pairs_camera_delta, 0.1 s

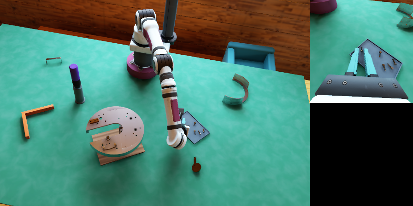R 112 74 1268, 14 -23 96, 97 22 -9, 16. Camera 1042, 7 -63 -77

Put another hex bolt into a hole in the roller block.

position x=+1 y=-2 z=+6 rotation rx=-0.2 ry=+0.0 rz=-0.1
